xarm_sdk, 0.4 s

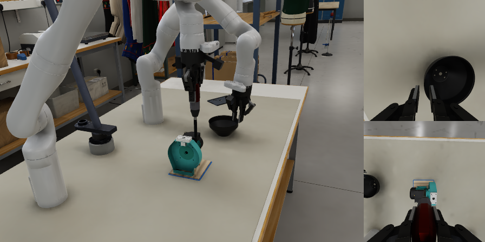R 435 -13 288, 0 0 -100, 3 -100 0, 30. L 495 282 100, -14 4 -99, -96 26 14, 20. Camera 821 -890 605, -41 82 -39, 90 42 -6
right.set_servo_cartesian([434.5, -12.9, 288.3, 180.0, 0.2, 1.5])
right.set_gripper_position(298)
left.set_servo_cartesian([495.3, 282.2, 100.2, 171.8, 0.0, -105.2])
left.set_gripper_position(199)

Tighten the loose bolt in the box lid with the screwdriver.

right.set_servo_cartesian([435.1, -12.9, 285.4, 180.5, 0.2, 1.6])
right.set_gripper_position(1)
